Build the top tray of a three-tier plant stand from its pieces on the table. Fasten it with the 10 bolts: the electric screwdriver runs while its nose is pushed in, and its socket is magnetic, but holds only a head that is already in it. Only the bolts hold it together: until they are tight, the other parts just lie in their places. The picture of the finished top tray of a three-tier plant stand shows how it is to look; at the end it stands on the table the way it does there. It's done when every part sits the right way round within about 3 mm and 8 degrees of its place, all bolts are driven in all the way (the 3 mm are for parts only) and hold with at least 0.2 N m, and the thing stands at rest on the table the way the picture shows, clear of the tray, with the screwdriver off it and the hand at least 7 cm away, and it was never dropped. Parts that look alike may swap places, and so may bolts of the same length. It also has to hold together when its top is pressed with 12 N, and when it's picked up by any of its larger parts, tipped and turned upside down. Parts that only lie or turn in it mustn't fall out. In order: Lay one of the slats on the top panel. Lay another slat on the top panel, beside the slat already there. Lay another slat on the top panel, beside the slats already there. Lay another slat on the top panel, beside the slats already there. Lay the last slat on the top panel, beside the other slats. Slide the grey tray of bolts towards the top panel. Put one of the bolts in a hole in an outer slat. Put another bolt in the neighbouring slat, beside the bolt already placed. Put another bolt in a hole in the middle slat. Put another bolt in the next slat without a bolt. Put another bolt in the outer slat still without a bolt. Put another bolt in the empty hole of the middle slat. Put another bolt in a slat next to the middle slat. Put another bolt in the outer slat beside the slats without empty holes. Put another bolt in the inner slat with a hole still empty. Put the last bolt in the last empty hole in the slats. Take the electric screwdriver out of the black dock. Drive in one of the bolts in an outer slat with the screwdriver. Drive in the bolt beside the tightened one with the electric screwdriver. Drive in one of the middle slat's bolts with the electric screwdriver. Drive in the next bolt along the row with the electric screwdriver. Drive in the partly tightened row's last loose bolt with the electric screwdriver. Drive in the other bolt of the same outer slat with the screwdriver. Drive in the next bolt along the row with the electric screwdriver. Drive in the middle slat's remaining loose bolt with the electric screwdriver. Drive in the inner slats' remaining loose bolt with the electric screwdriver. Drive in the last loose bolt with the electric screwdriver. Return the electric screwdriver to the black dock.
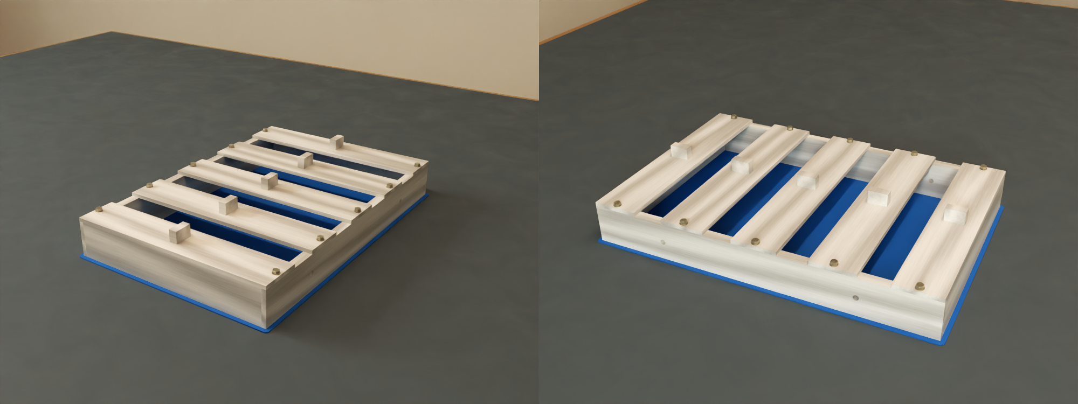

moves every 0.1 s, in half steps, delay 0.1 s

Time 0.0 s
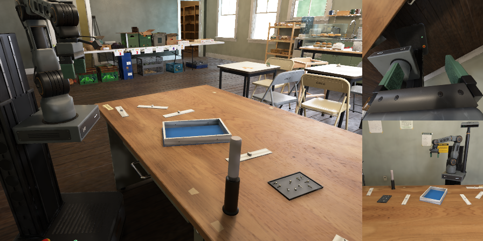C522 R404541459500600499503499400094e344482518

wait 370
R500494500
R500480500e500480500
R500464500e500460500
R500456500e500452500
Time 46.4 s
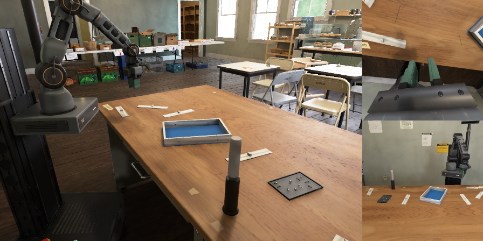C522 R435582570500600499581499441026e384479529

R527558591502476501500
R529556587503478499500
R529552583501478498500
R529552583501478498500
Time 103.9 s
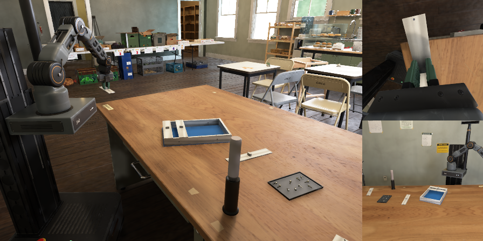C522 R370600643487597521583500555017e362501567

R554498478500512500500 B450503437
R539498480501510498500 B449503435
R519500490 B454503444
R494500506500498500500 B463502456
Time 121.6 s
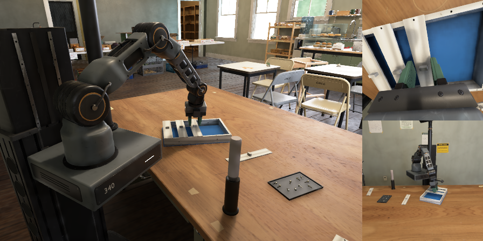C522 R514612513497597524600501509036e474509452

R569468435494536503500
R575478428493542505500
R575490425490546506500
R570500425490548506500
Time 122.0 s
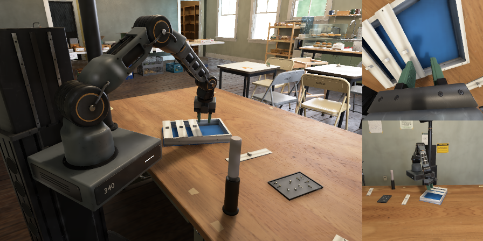C522 R527605501500598520599503483036e478505445

R570506425491550504500
R572508426491550504500
R571510427490550506500
R567514430490548506500
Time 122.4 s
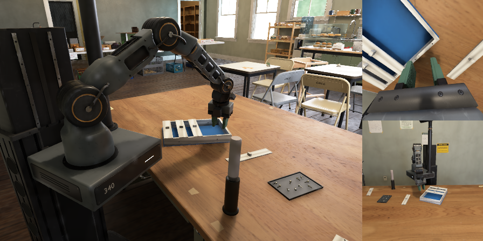C522 R545606483502599512583505444036e487509437

R568516428491548504500
R570522425491548504500
R566532427491544504500
R560540435492538502500
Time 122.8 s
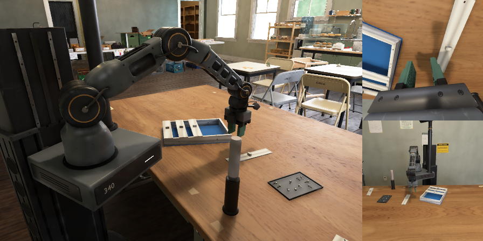C522 R560610467501600505557503418036e496518431

R544544451495528502500
R527544472496520502500
R514538487497510501500
R505528496
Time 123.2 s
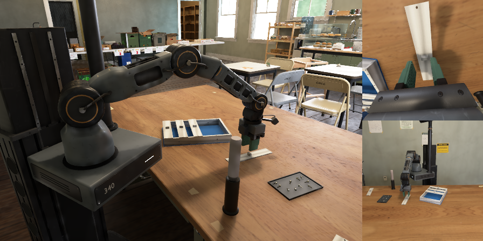C522 R568619458499600501541501409036e500527429

R500516500
R500506500
R500500500500500500500
hold
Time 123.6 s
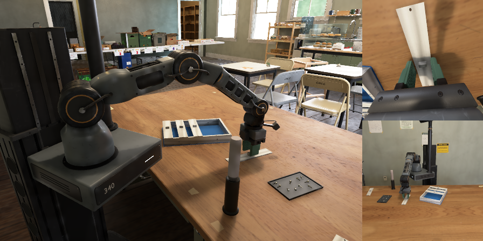C522 R568623457500600500540500408036e501530429

hold
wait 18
R500506500
R498512499
R498514499
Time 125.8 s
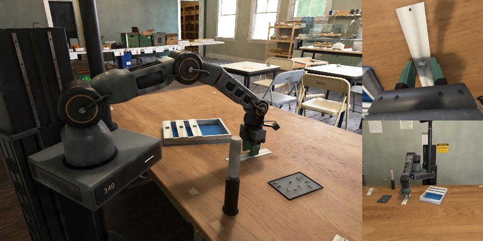C522 R568623457500600500540501408036e501530429

R498510499
R498508499
R496506500
hold
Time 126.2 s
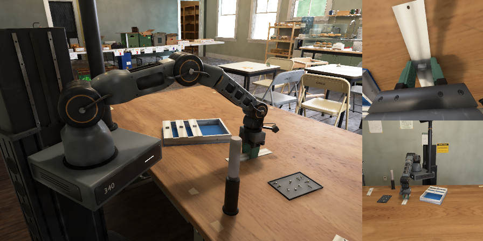C522 R568626457500600500540501408036e502531429

R500500500
hold
R500500500500500500464
hold
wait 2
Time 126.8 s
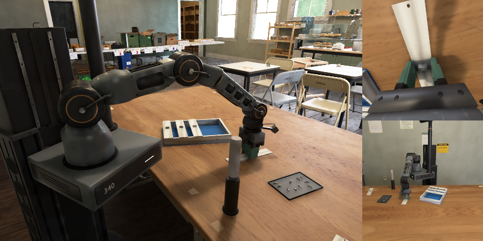C522 R568626457500600500540501408035e502531429

hold
hold
hold
hold
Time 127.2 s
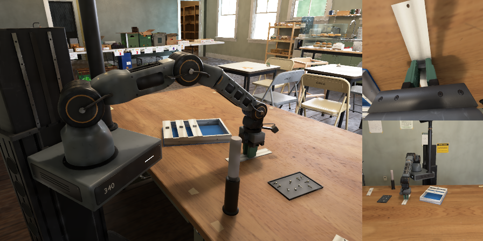C522 R568626457500600500540500408017e502531429

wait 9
R500498500
R498484499500498500500
R495464502500494500500
R485448522500480500500
R473442547500466500500
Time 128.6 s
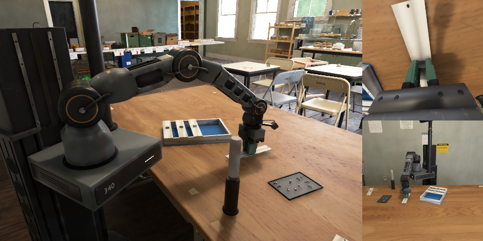C522 R567621458500600500543501410017e501528429

R461448565500458500500
R453460570500452500500
R450470573500450500500
R448476576500448500500
